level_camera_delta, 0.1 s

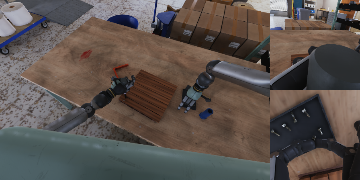R 356 745 357, -8 99 -9, -60 -12 -79, 0, tips 0 -9 128, 23 78 145, 0 6 131, -23 85 142. L -13 573 436, 74 -2 67, 67 -5 -74, 0, tips 0 -3 137, 23 31 54, 0 16 78, -23 34 49. Base. Camera 767, 0 86 52, 100 0 0

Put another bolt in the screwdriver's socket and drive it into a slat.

R493473502503515505500t500502499i500500500m500493496r500500500 L501480501501500499500t500485493i499459467m501472441r501454470 B500500500
